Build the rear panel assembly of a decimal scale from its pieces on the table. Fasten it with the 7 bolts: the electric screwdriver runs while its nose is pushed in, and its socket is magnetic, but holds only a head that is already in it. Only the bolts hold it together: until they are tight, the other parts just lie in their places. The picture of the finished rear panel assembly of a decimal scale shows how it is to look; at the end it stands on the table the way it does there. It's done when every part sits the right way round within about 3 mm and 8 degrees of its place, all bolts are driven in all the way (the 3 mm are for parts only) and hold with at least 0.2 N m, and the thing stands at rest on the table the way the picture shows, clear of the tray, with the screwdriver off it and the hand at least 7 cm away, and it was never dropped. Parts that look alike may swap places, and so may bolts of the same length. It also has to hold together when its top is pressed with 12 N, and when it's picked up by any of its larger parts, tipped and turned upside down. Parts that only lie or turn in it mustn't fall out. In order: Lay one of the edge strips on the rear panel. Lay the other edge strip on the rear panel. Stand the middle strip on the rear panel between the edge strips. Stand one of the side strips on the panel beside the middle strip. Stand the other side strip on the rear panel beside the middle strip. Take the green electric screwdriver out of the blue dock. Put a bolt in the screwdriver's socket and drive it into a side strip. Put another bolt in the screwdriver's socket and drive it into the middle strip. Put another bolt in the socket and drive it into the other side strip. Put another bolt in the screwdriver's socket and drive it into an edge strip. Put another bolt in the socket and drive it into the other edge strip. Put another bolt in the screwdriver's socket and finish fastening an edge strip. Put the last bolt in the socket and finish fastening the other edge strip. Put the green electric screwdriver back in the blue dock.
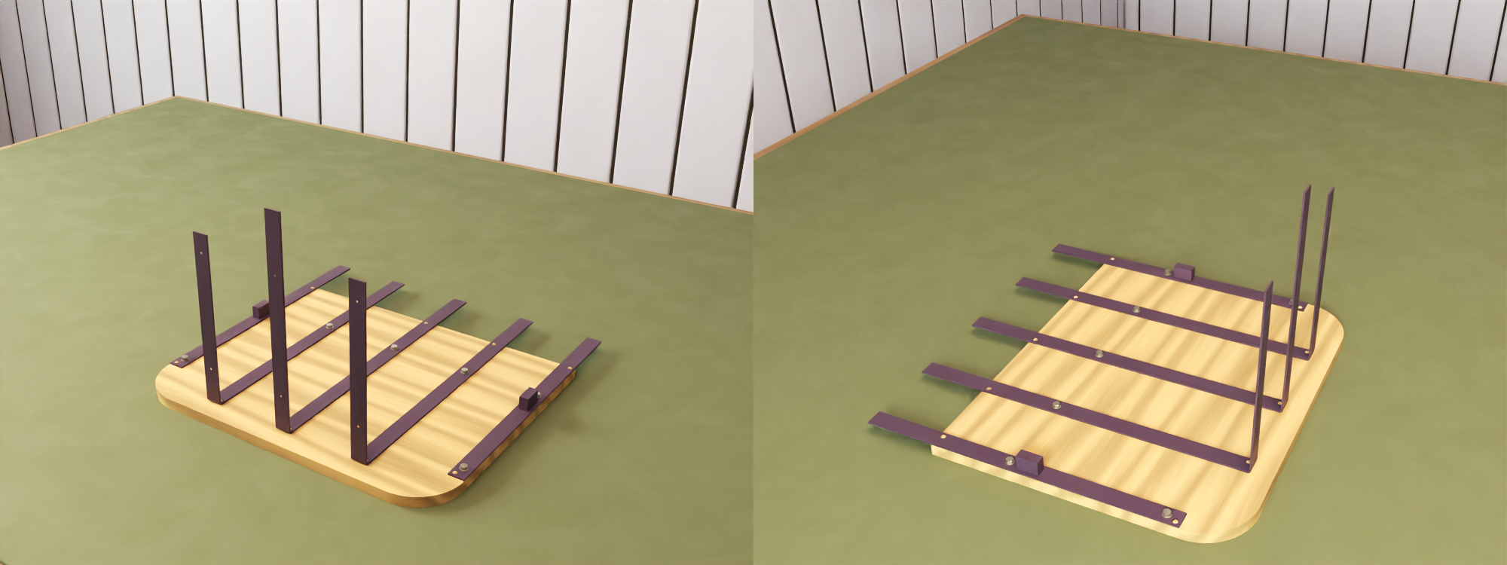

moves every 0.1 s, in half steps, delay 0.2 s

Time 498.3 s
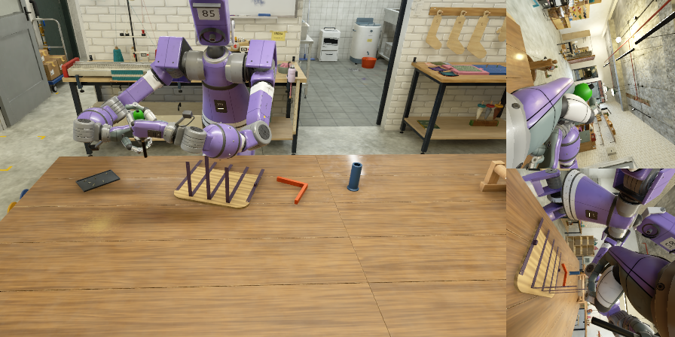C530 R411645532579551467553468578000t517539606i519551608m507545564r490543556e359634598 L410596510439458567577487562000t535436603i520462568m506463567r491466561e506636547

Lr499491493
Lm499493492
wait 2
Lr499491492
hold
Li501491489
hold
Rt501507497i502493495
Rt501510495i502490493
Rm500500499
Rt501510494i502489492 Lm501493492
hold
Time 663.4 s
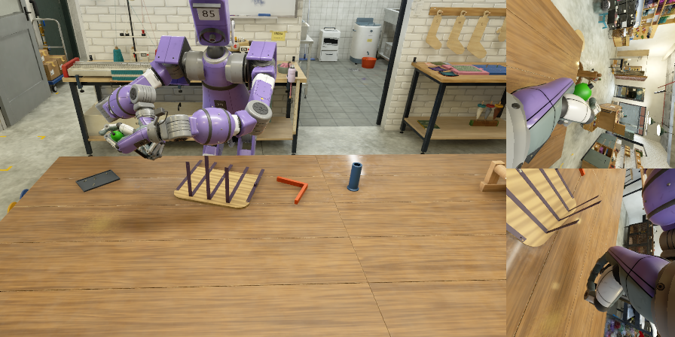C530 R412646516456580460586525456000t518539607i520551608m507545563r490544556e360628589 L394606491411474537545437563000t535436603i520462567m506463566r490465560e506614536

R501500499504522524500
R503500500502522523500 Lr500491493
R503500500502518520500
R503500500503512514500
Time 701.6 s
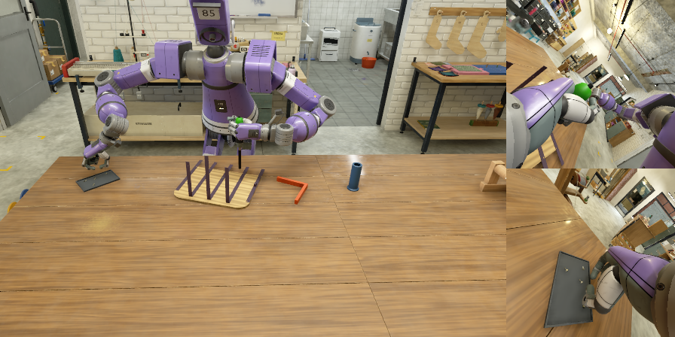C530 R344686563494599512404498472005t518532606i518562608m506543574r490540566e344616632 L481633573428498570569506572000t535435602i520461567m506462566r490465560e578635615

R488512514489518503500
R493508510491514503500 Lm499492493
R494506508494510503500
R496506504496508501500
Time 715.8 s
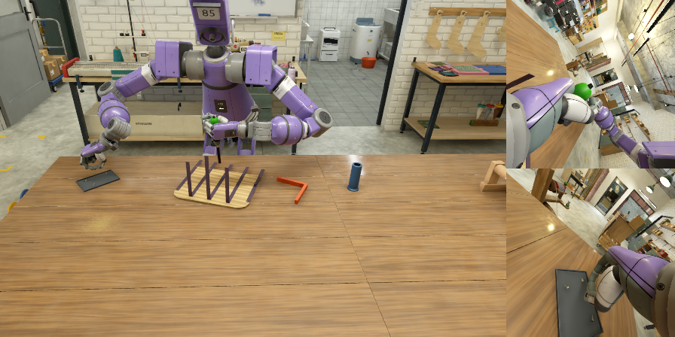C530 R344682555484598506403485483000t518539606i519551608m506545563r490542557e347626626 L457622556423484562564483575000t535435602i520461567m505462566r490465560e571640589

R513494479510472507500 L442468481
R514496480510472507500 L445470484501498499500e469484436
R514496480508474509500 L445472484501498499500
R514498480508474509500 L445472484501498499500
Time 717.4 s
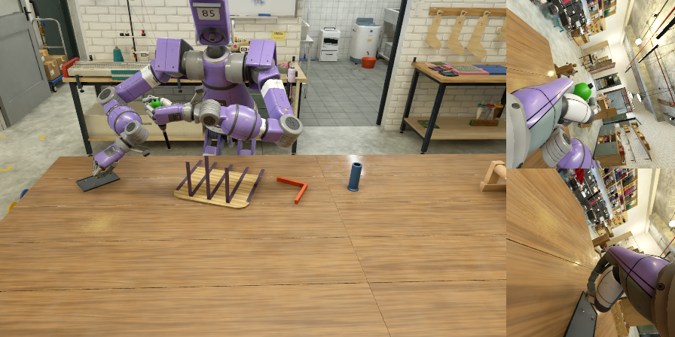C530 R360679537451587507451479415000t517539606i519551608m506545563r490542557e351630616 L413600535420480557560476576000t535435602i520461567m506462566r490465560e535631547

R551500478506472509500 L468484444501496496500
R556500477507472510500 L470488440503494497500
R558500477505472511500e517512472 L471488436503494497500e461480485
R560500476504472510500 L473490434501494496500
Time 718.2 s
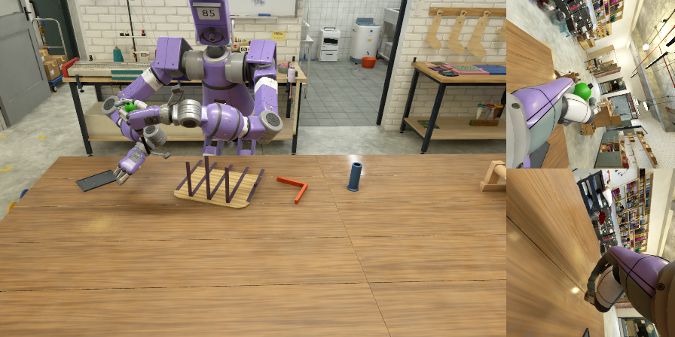C530 R383678526438578491492483402000t517539606i519551608m506545563r490542557e358637606 L400595510417482552555471578000t535435602i520461567m505462566r490465560e516625540

R556488474505474511500e518502466 L487498452501496496500
R554488473507472513500 L485498456501496496500
R551484473505474511500t500503499 L488498462501496496500
R549480475505474511500 L489500466501496496500i502492491
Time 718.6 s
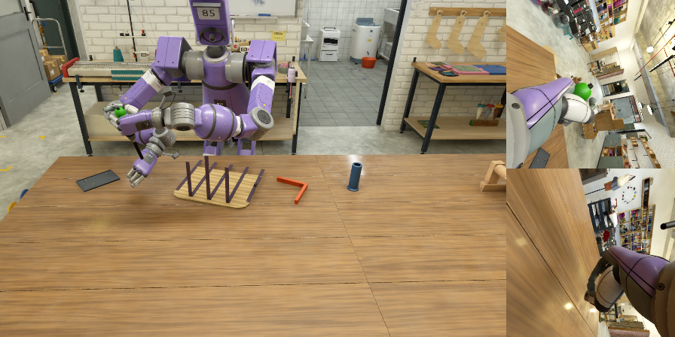C530 R395676520434573481513486402000t517539606i519551608m506545563r490542557e362639599 L397594498415483550552469579000t535435602i520461567m505462566r490465560e507621539

R547476474507474513500 L491500470
R543474472505474514500 L492502474501496499500m501493493
R542472471505474514500 L493502476501496499500i501492491
R540470472508474514500e512480461 L493504481
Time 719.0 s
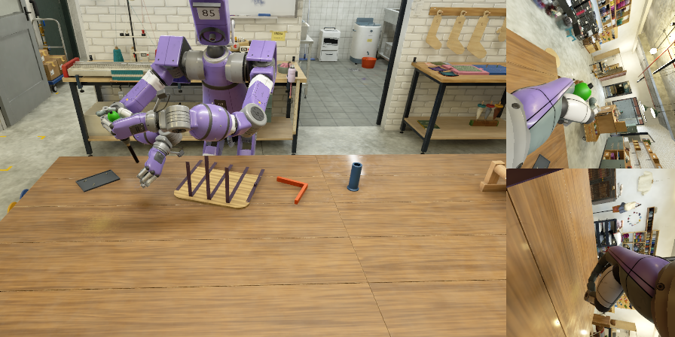C530 R405672514432567471532493406000t517539606i519551608m506545563r490542557e366639592 L394595491414484548551467580000t535435602i521461566m505462566r490465560e501618538

R537468472508476514500 L495506486500498497500r499491493
R536468474507476513500 L496506487
R534466472507476513500 L499504490500498497500
R534464472507476516500 L499506493m499492494
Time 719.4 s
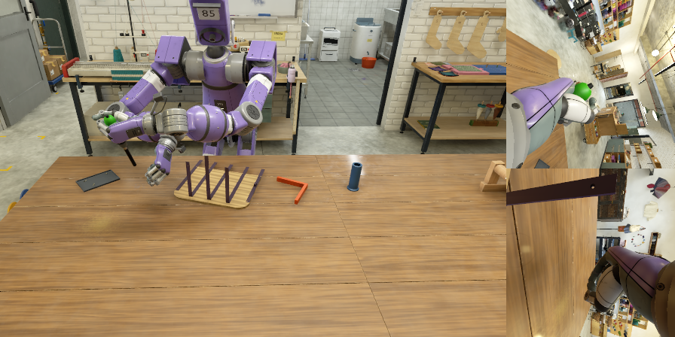C530 R414665507431562462550502413000t517539606i519551608m506545563r490542557e369635584 L393596487413484546549466580000t535435602i521461566m506462566r490465560e497616538

R533464474507476516500 L499508496
R529466475508476514500 L499508499i500492491
R522470479505480511500 L499508501
R516476485504486507500 L500506503
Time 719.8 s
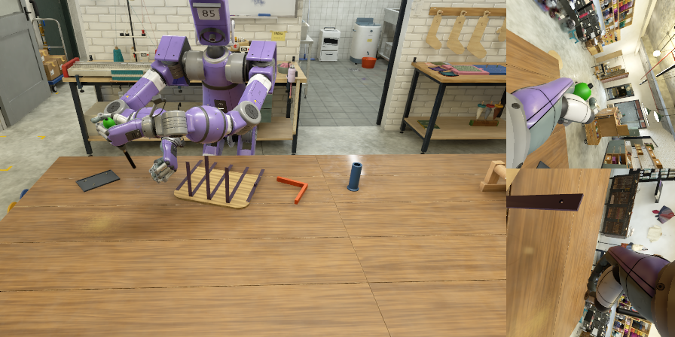C530 R421657501432556453563513424000t517539606i519551608m506545563r490542557e372631577 L393597486413484546548466581000t535435602i520461566m505462566r490465560e496616538

R512484489503492506500
R507488490501494504500 L501502501
R504494496 Li501492491
hold
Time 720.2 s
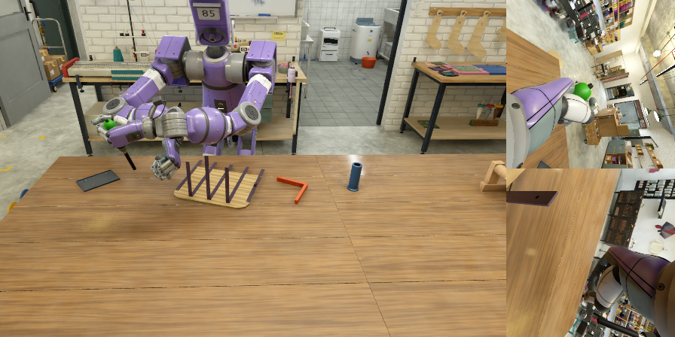C530 R424652498433553448569519431000t517539606i519551608m506545563r490542557e374627573 L393599486412484546548466581000t535435602i520461566m505462566r490465560e496616539

R500500500500500500500
R500500500
hold
Lm501493493
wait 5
Lm500492493
hold
hold
Lm499492493
Li502492491
hold
hold
Lm500492494
hold
Li501492491
hold
hold
hold
R500500503500498500500
R499498504500494497500 Li500492491
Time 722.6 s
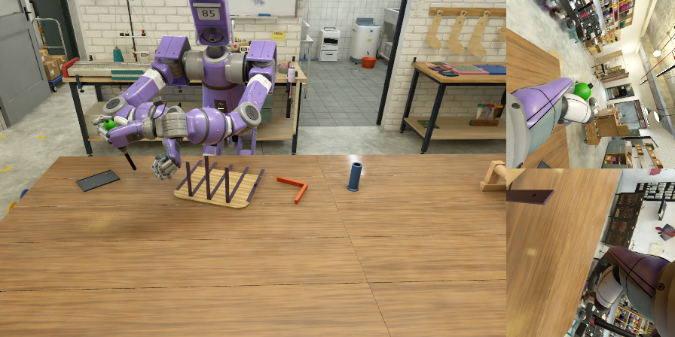C530 R424652497434553448570520431000t517539606i519551608m506545563r490542557e374626572 L393599486412484546548466581000t535435602i521461566m505462566r490465560e496617539

R498496507499488496500e477488514
R497494508499484493500
R497492511499480490500
R496492513497476489500
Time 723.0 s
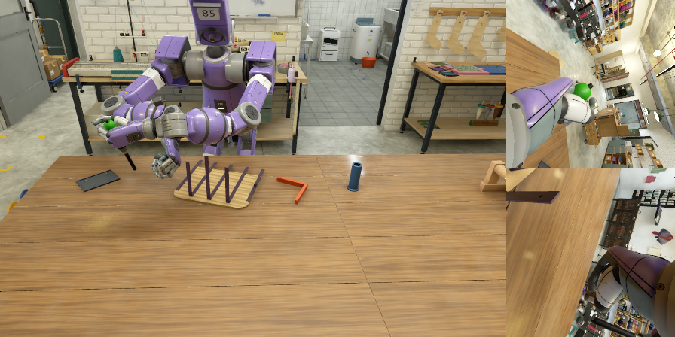C530 R424651498438554443574518436000t517539606i519551608m506545563r490542557e372625574 L393599486412484546548466581000t535435602i520461566m505462566r490465560e496617539

R494492514497474489500
R493492513499474487500 Lm500493493
R493492513499476487500
R496492513496474487500
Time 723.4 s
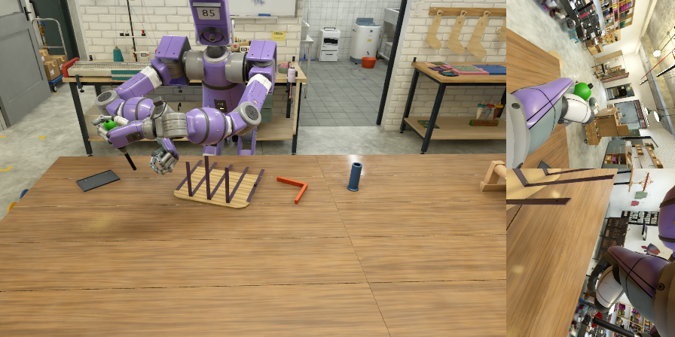C530 R424650500453558433586511449000t517539606i519551608m506545563r490542557e363623581 L393599486412484546548466581000t535435602i520461566m505462566r490465560e496617539

R496494513496474487500
R494494511497476489500 Li501492492
R494492511499476490500
R494494508499480490500
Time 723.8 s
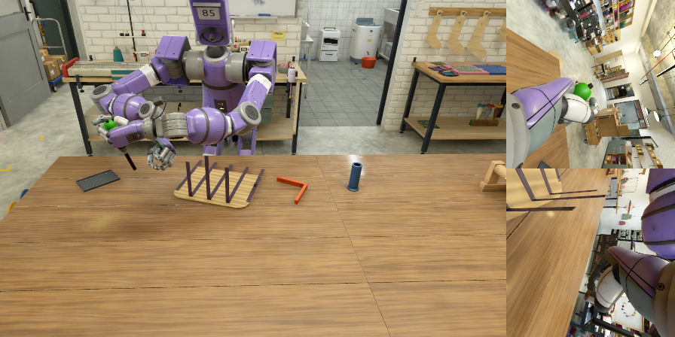C530 R423649503472560425594502466000t517539606i519551608m506545563r490542557e356619589 L393599486412484546548466581000t535435602i520461566m505462566r490465560e496617539

R496496507499486493500 Lr500491494
R497496506499492496500
R499496501500494497500
hold
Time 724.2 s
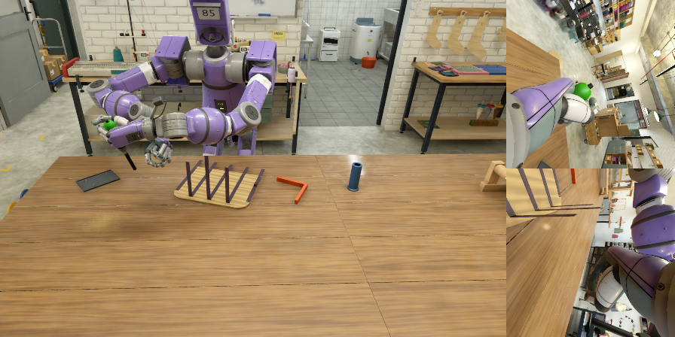C530 R423647504485560421598496478000t517539606i519551608m506545563r490542557e351615594 L393599486412484546548466581000t535435602i520461567m505462566r491465560e496617539

Li502492491r499491493
hold
Lm501492494
Li501492491
hold
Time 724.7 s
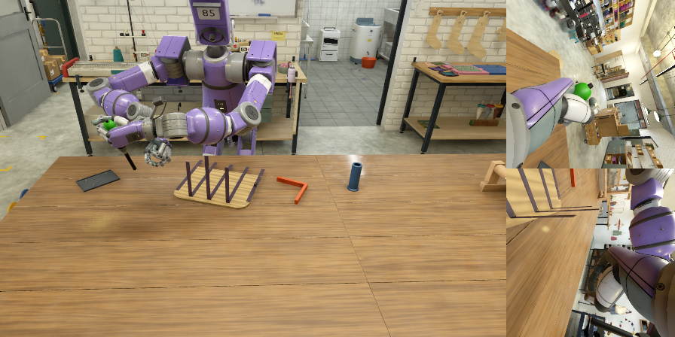C530 R423647504487560421598495480000t517539606i519551608m506545563r490542557e350614595 L393599486412484546548466581000t535435602i521461567m506462566r491465560e496617539

hold
hold
Lm499493493
hold
Li500492491
hold
hold
Lr499491493
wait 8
Li501492490
Rt501504498i501495497
Rt501508496i502492495m500500501
Rt501510494i502490493
Rm501500500
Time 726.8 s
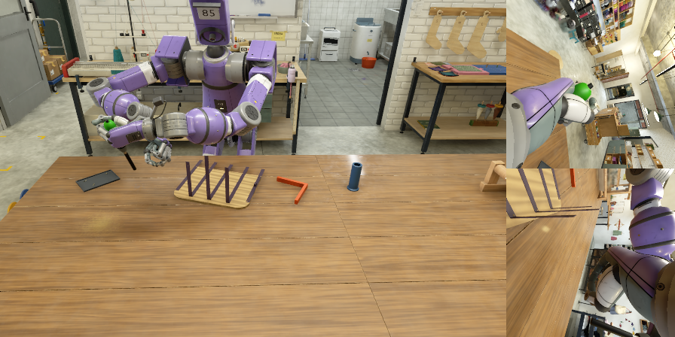C530 R423647504487560421598495480000t517539606i519551608m506545563r490542557e350614595 L393599486412484546548466581000t535435602i520461566m505462566r490465560e496617539

Rt501511494m500500499r500501499
Li502492491
hold
Ri502489493
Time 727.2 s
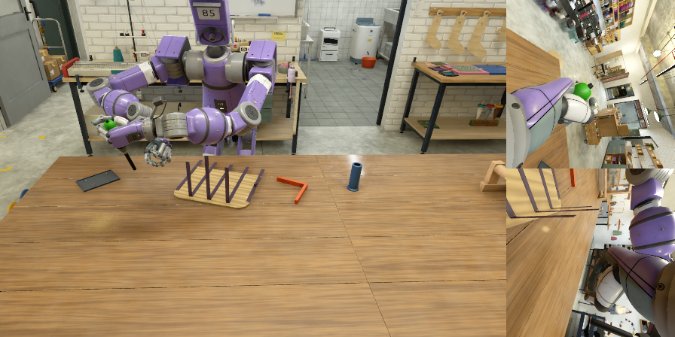C530 R423647504487560421598495480000t518539606i520551608m506545563r490543556e350614595 L393599486412484546548466581000t535435602i520461566m505462566r490465560e496617539

Li501492491
hold
Rt502511494
R492502497496500501500 Lm501492494
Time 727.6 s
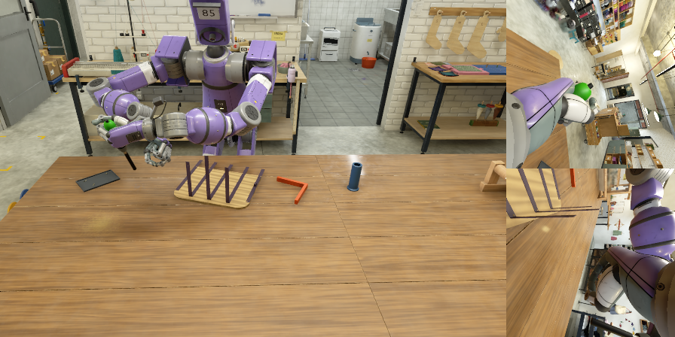C530 R423647504487560421598495480000t517539606i519551608m506545563r490543556e350614595 L393599486412484546548466581000t535435602i521461566m505462566r490465560e496617539

R482504490490500501500
R475504485486500503500
R473504484484500501500
R472504483484500501500
R472504483486500503500 Li500492491m499493493
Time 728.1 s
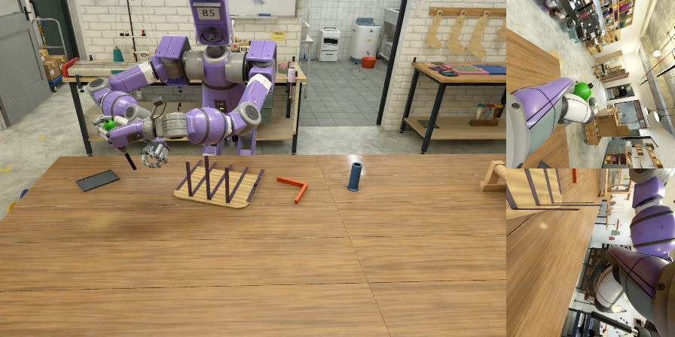C530 R420647502487555418598495481000t517539606i519551608m506545563r490543556e350615597 L393599486412484546548466581000t535435602i521461566m506462566r490465560e496617539

R471504481484502504500
R472504483483502503500
R478500485487500501500
R486494488493500501500
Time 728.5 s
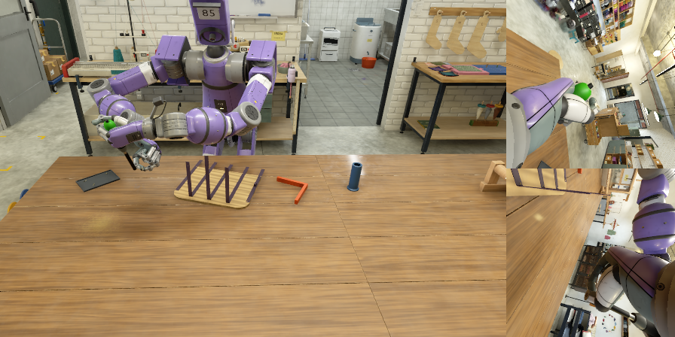C530 R414648498485545412598494481000t517539606i519551608m506545563r490543556e349617600 L393599486412484546548466581000t535435602i520461566m505462566r490465560e496617539

R493492493
R499494496 Li501492491
hold
R499498499
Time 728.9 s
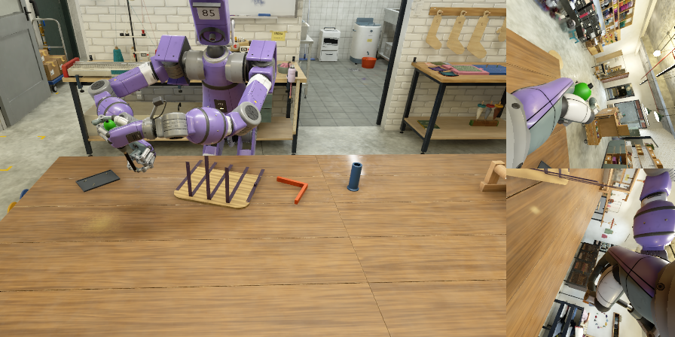C530 R410647496485540409598494481000t517539606i519551608m506545563r490543556e349618601 L393599486412484546548466581000t535435602i520461566m505462566r490465560e496617539

R499496499
R500498497
hold
R500500497
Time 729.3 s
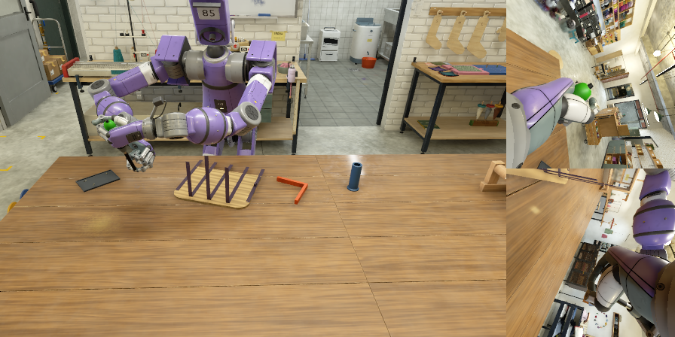C530 R410646495485540409598494481000t517539606i519551608m506545563r490543556e349617601 L393599486412484546548466581000t535435602i520461566m505462566r490465560e496617539

R500500497
R500500497
R500502497
R500502497
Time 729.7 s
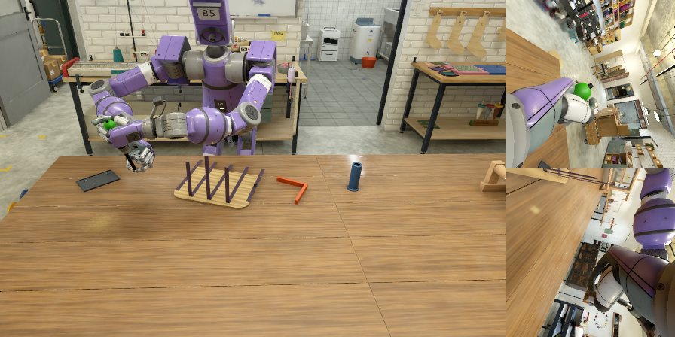C530 R410646495485540409598494481000t517539606i519551608m506545563r490543556e349617600 L393599486412484546548466581000t535435602i520461566m505462566r490465560e496616539

R499502499
R499500499 Lm501492494r499491493
hold
hold
hold
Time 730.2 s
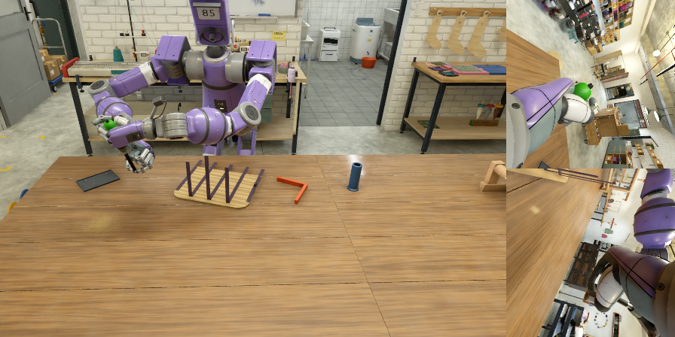C530 R410647494485540409598494481000t517539606i519551608m506545563r490543556e349617600 L393599486413485546548466581000t535435602i520461566m505462566r490465560e496617539

hold
Li502492491
Lm500492494
hold
R501500501 Li501492491
R501498501501500499500 Lm499493493
R503496500507500499500
R503496500514500497500
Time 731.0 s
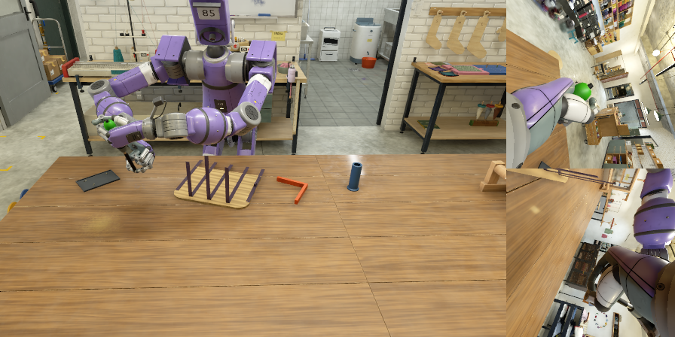C530 R410647494485540409598494481000t517539606i519551608m506545563r490543556e349617600 L393599486413485546549466581000t535435602i521461566m506462566r490465560e496617539

R501496501520500498500
R500496500524498496500
R500496500526498495500
R500496500523502498500
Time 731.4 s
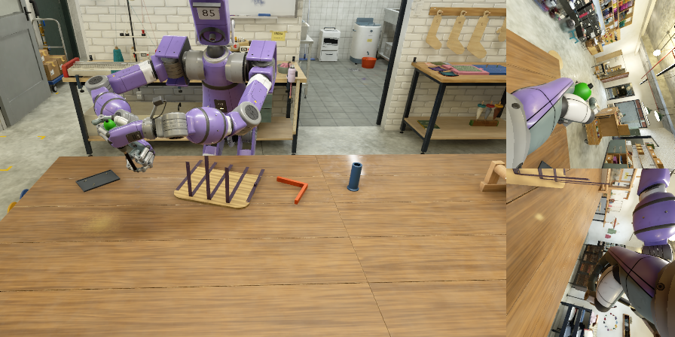C530 R410647495486550415598494480000t517539606i519551608m506545563r490543556e348612598 L393599486413485546548466581000t535435602i521461566m505462566r490465560e496616539

R501498501513508502500 Li500492491
R503498500506512506500
R503500500503518509500
R503500500501524510500 Lm500492494
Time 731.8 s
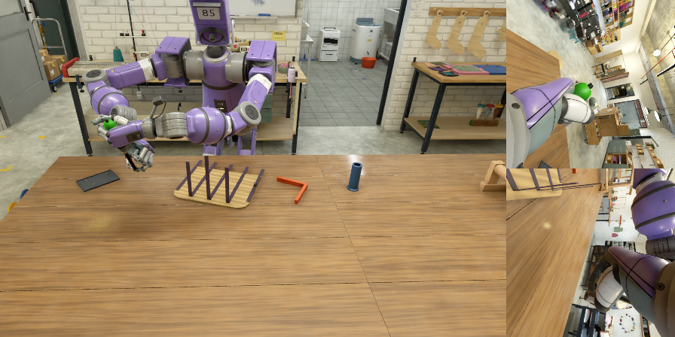C530 R410647495483560422597496477000t518539607i519551608m506545563r490543556e349605594 L393599486413485546548466581000t535435602i520461566m505462566r490465560e496616539

R503500500501528513500e516518476
R501498499503532514500 Li501492491
R503498497503532514500
R503498497503530514500
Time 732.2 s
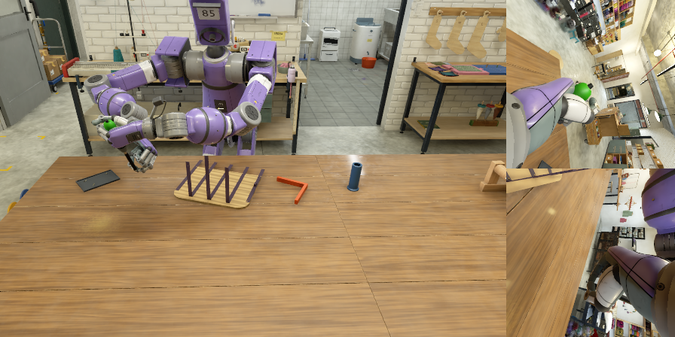C530 R410647495465560428591505460000t518539607i519551608m506545563r490543556e351609591 L393599486412485546548466581000t535435602i520461566m505462566r490465560e496617539

R503500500503532514500
R503500500503532514500
R503500500503530514500
R503500497503530514500
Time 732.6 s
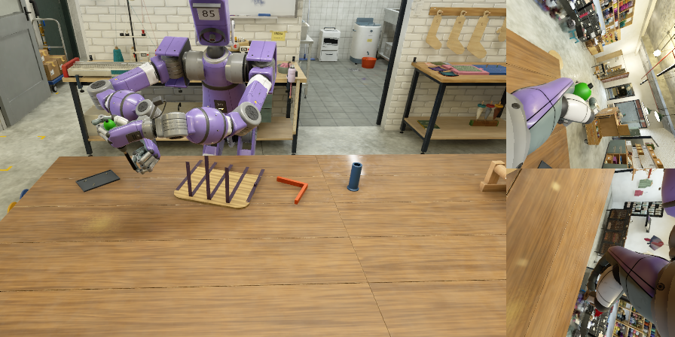C530 R409646495444557440579514440000t518539607i519551608m506545563r490543556e357612583 L393599486412485546548466581000t535435602i520461566m505462566r490465560e496617539

R503502497503530514500
R501502499504532516500
R501502499504532516500i502490493 Lm501493493
R501502499503530514500
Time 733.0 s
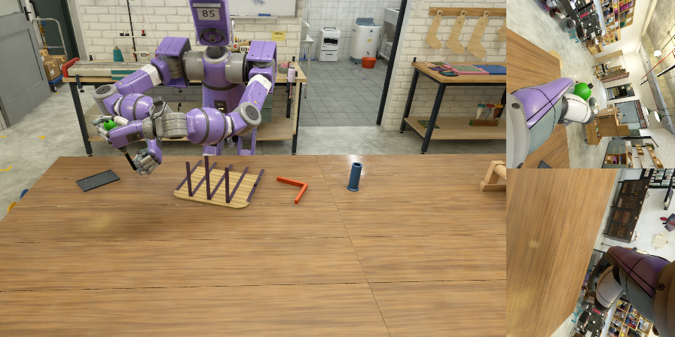C530 R409646495426551455561522424000t518539607i519551608m506545563r490543556e365614574 L393599486412485546548465581000t535435602i520461566m505462566r490465560e496617539

R503502497503530514500
R503502497503528514500
R503502500503524511500t501511493e540496475
R501500501501516507500
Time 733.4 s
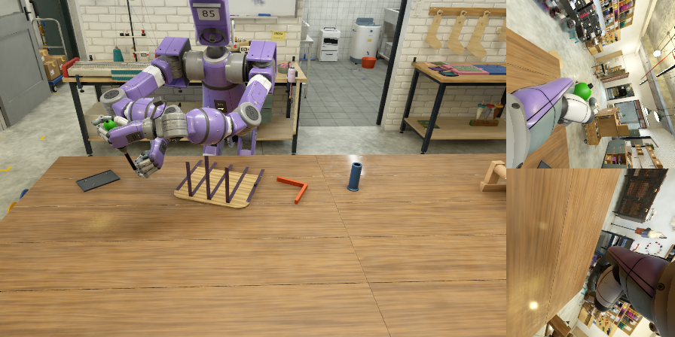C530 R409646496414544475540529413000t518539607i520551608m506545563r490543556e375616566 L393599486412484546548466581000t535435602i520461566m506462566r490465560e496617539

R500500500501508504500 Lm500492494
hold
hold
hold
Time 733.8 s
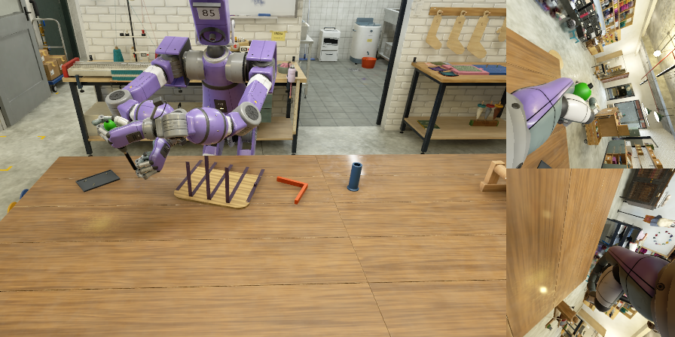C530 R409646496409540484530532410000t517539607i520551608m506545563r490543556e381615562 L393599486412484546548465581000t535435602i520461566m506462566r490465560e496617539

Li502492491m499492493r499491494
hold
Rt502511493
Rt501509495i501492495
Rt501507496i501494496 Li501492491
Rt501506496
Rt501505497i500495497
